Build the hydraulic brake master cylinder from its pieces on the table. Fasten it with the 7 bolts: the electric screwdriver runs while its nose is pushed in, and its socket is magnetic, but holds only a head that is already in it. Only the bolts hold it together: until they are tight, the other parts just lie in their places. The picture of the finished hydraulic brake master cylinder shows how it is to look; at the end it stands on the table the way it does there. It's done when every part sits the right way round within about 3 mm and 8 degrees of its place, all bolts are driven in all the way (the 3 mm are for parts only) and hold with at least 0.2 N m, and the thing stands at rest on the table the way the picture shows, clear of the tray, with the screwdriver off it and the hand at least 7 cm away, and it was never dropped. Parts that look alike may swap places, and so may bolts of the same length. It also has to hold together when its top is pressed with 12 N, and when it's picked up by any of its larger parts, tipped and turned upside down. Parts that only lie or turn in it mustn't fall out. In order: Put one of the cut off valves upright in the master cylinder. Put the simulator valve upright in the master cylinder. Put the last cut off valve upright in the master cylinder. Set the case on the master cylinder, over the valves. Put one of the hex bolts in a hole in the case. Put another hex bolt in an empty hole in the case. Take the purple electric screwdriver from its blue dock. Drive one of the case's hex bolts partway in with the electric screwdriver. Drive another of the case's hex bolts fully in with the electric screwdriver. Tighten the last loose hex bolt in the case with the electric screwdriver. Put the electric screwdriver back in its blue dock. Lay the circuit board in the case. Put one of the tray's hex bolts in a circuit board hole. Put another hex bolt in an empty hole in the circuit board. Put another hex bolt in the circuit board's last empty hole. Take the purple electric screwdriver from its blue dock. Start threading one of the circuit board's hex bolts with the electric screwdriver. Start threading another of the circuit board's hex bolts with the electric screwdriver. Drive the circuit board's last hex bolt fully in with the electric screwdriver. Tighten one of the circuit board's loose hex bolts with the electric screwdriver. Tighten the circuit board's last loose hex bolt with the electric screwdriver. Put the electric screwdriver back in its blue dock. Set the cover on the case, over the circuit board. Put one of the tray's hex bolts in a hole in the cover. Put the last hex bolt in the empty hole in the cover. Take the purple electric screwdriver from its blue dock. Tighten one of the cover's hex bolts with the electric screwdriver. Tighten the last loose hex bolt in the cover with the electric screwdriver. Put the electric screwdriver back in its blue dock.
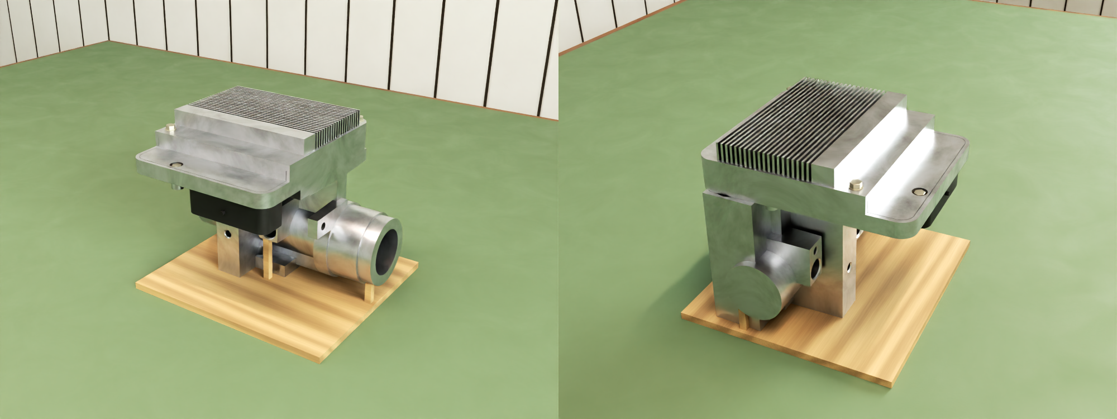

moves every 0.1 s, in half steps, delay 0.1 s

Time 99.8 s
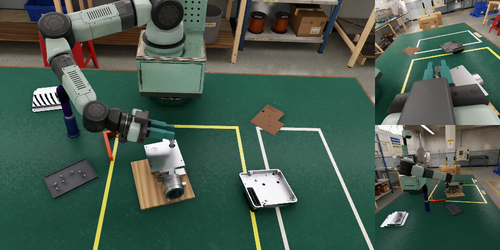C544 R499675421597526502502500400019e403631485

hold
hold
R500500500
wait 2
R500500500
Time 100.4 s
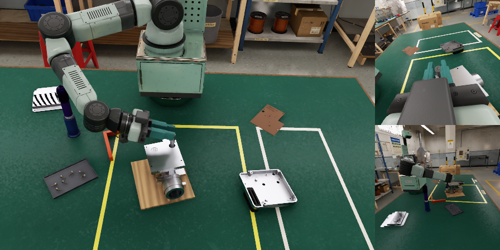C544 R499676421597526501502499400019e403631485

Re502488494
hold
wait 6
R500500500
R500504500
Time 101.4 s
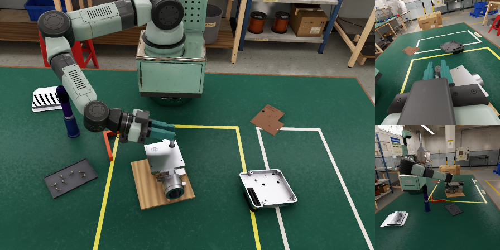C544 R499676421597526501502499400019e403629484

R500508500
R500510500
R500512500
R500512500
